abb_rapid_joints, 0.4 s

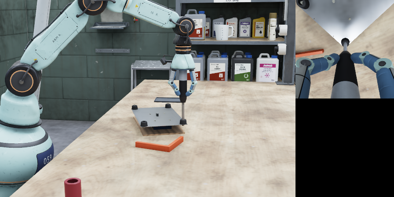R joints -19 27 75 -4 68 -14, 525 180 926, 0 -1 -100, 83 56 -1, 24, tips 0 -19 146, 17 10 146, -17 12 146. Torso joints 155. Base. Camera 680 -1401 1244, -18 96 -21, 98 18 -1
MoveAbsJ [-19.2,26.9,74.9,-3.9,67.9,-13.6], vmax, fine, tool0;
g_MoveTo 23.8;
Set_thumb [0.0,-18.5,145.6];
Set_index [17.5,10.1,146.1];
Set_middle [-17.3,12.0,146.4];
Set_torso [155.1];
Set_base [0.0,0.0,0.0];

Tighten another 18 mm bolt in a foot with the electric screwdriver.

MoveAbsJ [-19.2,27.7,75.1,-3.9,67.4,-13.6], vmax, fine, tool0;
g_MoveTo 9.0;
Set_thumb [2.0,2.4,134.7];
Set_index [-21.4,-5.0,115.2];
Set_middle [20.7,-5.2,116.5];
Set_base [0.0,-0.2,0.0];
